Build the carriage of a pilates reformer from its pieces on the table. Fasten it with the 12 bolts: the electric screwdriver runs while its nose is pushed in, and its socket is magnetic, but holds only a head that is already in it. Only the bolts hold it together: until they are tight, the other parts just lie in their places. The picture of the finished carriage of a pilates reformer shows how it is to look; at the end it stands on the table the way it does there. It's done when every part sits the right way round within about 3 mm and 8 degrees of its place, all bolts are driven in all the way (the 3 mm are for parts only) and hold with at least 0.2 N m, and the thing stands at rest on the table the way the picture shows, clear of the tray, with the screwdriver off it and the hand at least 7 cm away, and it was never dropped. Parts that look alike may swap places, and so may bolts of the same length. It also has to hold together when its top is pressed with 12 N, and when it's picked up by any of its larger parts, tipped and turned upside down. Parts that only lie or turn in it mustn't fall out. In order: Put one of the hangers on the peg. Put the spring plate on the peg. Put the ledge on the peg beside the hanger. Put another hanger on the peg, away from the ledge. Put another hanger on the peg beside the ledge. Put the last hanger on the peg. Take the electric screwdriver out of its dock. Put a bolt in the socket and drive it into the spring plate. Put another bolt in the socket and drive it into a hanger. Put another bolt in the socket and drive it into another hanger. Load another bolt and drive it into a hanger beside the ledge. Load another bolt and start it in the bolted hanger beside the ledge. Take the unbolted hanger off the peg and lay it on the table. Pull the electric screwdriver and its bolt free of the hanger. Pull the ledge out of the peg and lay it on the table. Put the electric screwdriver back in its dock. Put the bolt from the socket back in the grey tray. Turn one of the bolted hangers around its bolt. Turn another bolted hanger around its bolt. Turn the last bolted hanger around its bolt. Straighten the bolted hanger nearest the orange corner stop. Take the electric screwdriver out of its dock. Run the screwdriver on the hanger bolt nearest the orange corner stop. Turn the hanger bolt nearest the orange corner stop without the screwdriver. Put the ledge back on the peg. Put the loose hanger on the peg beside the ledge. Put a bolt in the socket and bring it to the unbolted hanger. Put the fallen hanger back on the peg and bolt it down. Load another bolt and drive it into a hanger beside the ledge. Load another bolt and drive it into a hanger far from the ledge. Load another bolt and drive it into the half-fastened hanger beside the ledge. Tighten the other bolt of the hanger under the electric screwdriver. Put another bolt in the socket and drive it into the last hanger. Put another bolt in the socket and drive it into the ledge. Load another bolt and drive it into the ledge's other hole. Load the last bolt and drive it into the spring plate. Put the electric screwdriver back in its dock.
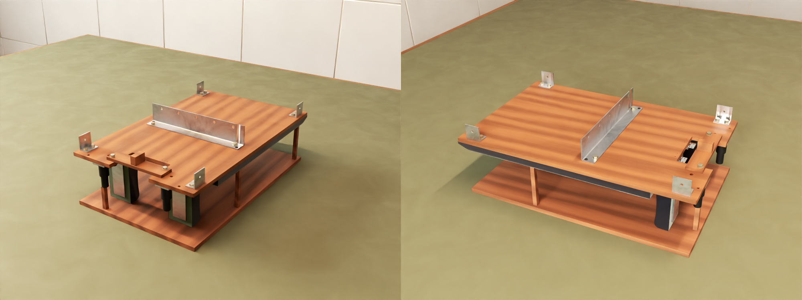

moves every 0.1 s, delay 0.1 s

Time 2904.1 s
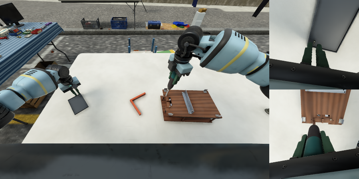C552 R552595339501600500524500403033e610550291 L396645354500600500425500434011e384572279

hold
hold
hold
hold
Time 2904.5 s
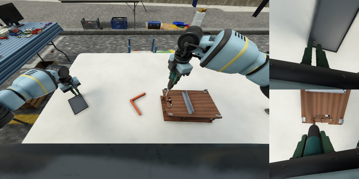C552 R552595339501600500524500403033e610550291 L396645354500600500425500434011e384572279

hold
hold
hold
hold
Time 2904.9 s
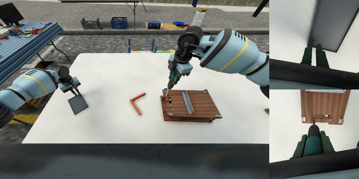C552 R552595339501600500524500403033e610550291 L396645354500600500425500434011e384572279

hold
hold
hold
hold
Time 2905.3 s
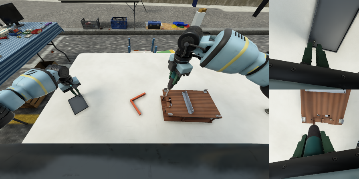C552 R552595339501600500524500403033e610550291 L396645354500600500425500434011e384572279

hold
hold
hold
hold
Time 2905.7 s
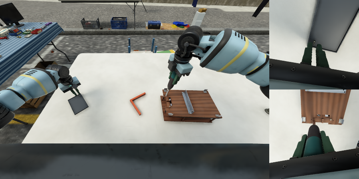C552 R552595339501600500524500403033e610550291 L396645354500600500425500434011e384572279

hold
hold
hold
hold
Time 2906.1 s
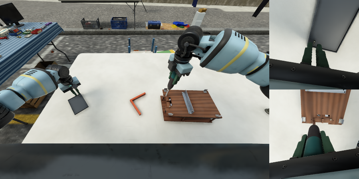C552 R552595339501600500524500403033e610550291 L396645354500600500425500434011e384572279

hold
hold
hold
hold
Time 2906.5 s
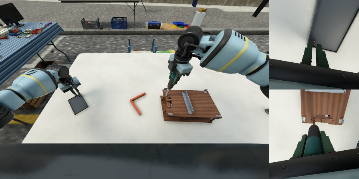C552 R552595339501600500524500403033e610550291 L396645354500600500425500434011e384572279

R500503500500501501500
R500508500
R501510499
hold
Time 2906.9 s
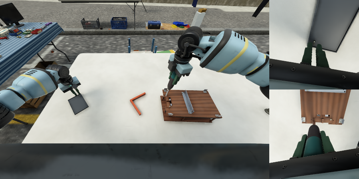C552 R552596339501600500523500403033e610551291 L396645354500600500425500434011e384572280

hold
hold
R500505500
R500503500500501500500
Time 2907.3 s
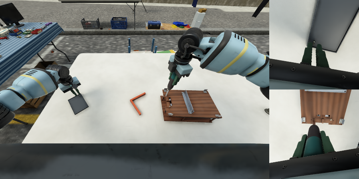C552 R552597339501600500523500403033e611551291 L396645354500600500425500434011e384572280

R500501500
R500499500
R500499500
hold
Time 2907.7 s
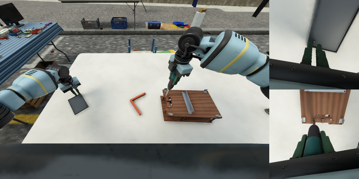C552 R552596339501600500522500403033e611551291 L396645354500600500425500434011e384572280

hold
hold
hold
Re498509500
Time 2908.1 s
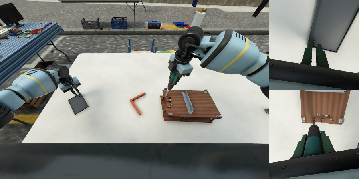C552 R552596339501600500522500403033e611550291 L396645354500600500425500434011e384572280

hold
hold
hold
hold
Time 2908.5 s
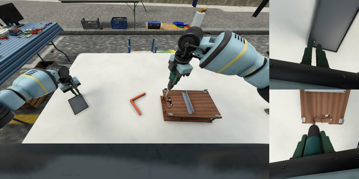C552 R552596339501600500522500403033e610553291 L396645354500600500425500434011e384572280

R500499500
R500498500
hold
hold
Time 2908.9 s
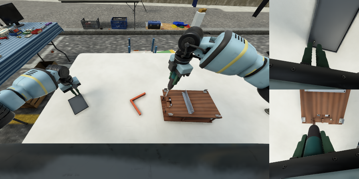C552 R552596339501600500522500403033e610553291 L396645354500600500425500434011e384572280

hold
hold
R500499500
hold
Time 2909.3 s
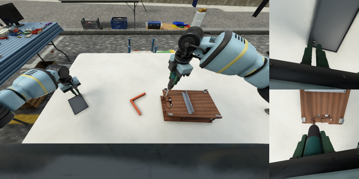C552 R552596339501600500522500403033e610553291 L396645354500600500425500434011e384572280

R500500500
hold
hold
hold
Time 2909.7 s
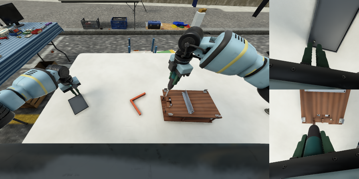C552 R552596339501600500522500403033e610553291 L396645354500600500425500434011e384572280

hold
hold
Re498507501
hold
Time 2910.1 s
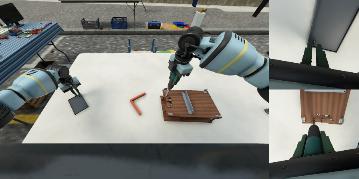C552 R552596339501600500522500403033e610554291 L396645354500600500425500434011e384572280

hold
hold
hold
hold
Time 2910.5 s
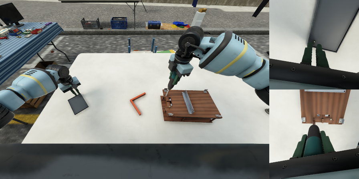C552 R552595339501600500522500403033e610554291 L396645353500600500425500434011e384572279

R500500500500501500500
hold
R500504500
R500508500
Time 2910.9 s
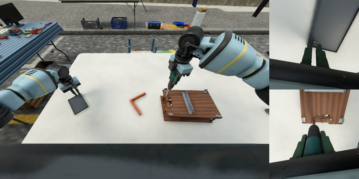C552 R552596339501600500521500402033e610554291 L396645353500600500425500434011e384572279

R500506500
R500499500
R500497500
R500499500500501500500
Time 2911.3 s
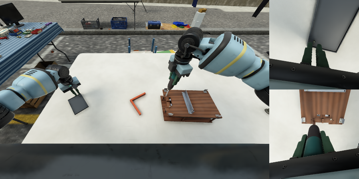C552 R552596339501600500521500402033e610555291 L396645354500600500425500434011e384572280

hold
hold
hold
hold
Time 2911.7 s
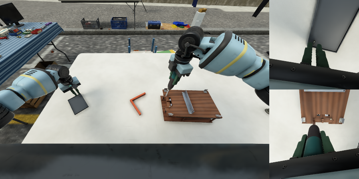C552 R552595339501600500521500402033e610554291 L396645353500600500425500434011e384572279

hold
hold
hold
hold
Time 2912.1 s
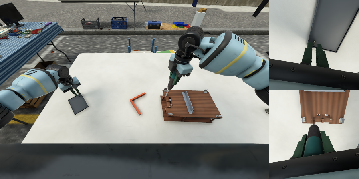C552 R552595339501600500521500402033e610554291 L396645353500600500425500434011e384572279

R500503500
R499508500
R500506500
R500498500
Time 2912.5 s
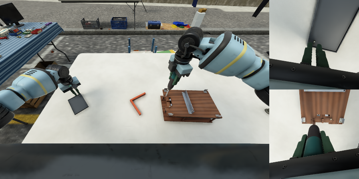C552 R552596339501600500521500402033e610555291 L396645353500600500425500434011e384572280

R500497500500501501500
hold
R500499500
hold
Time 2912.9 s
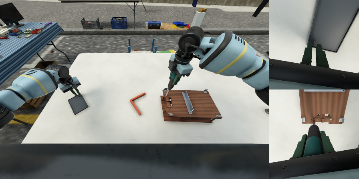C552 R552595339501600500520500402033e610555291 L396645353500600500425500434011e384572279

hold
hold
hold
hold
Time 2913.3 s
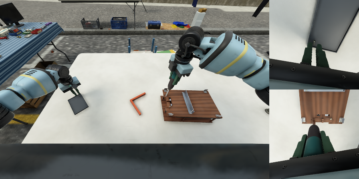C552 R552595339501600500520500402033e610555291 L396645353500600500425500434011e384572279

hold
hold
R499502500
R499507500
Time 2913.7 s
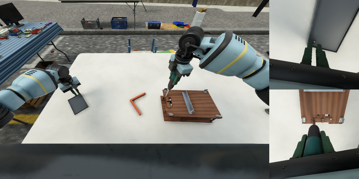C552 R552595339501600500520500402033e610555291 L396645353500600500425500434011e384572279

R499507500500501500500
R499500501
R500496501
hold
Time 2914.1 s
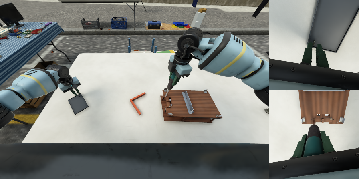C552 R552596339501600500519500402033e609555291 L396645354500600500425500434011e384572280

hold
hold
hold
hold
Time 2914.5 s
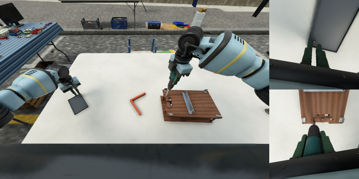C552 R552596339501600500519500402033e610555291 L396645353500600500425500434011e384572279

hold
hold
hold
R500499499
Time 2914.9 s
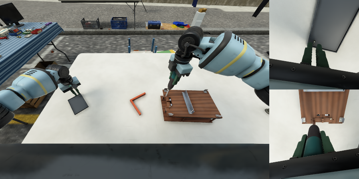C552 R552596339501600500519500402033e610555291 L396645353500600500425500434011e384572279

R500501499
R500506500
R500507500500501500500
R500500500
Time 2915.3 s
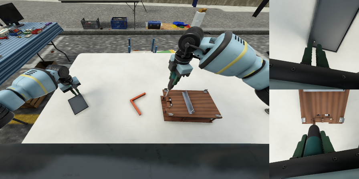C552 R552596339501600501518500402033e610555291 L396645353500600500425500434011e384572279

R500496500
hold
hold
hold
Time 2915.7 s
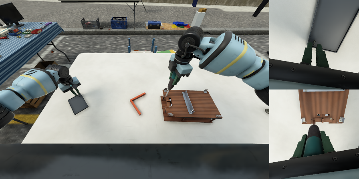C552 R552596339501600500518500402033e610555291 L396645353500600500425500434011e384572279

hold
hold
hold
hold
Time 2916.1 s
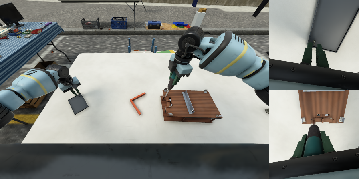C552 R552596339501600500518500402033e610555291 L396645353500600500425500434011e384572279

hold
hold
hold
hold
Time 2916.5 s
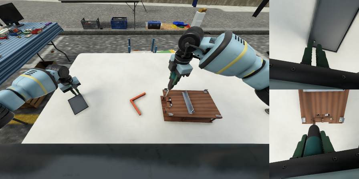C552 R552596339501600500518500402033e610555291 L396645353500600500425500434011e384572279

hold
hold
hold
hold
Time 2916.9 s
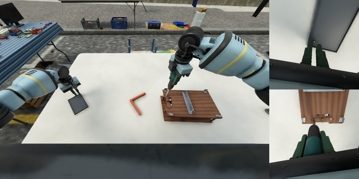C552 R552596339501600500518500402033e610555291 L396645353500600500425500434011e384572279

hold
hold
hold
hold
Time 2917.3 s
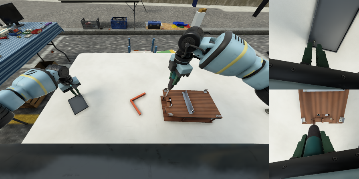C552 R552596339501600500518500402033e610555291 L396645353500600500425500434011e384572279

hold
hold
hold
hold
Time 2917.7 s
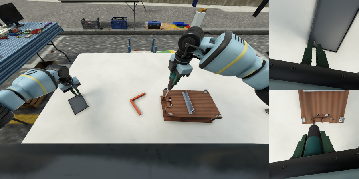C552 R552596339501600500518500402033e610555291 L396645353500600500425500434011e384572279

hold
hold
hold
hold
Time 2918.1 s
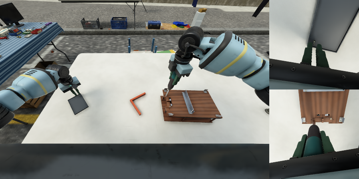C552 R552596339501600500518500402033e610555291 L396645353500600500425500434011e384572279

hold
hold
hold
hold
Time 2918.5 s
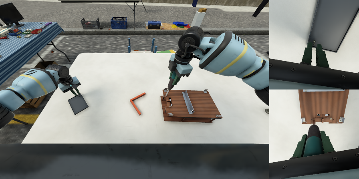C552 R552596339501600500518500402033e610555291 L396645353500600500425500434011e384572279

hold
hold
hold
hold
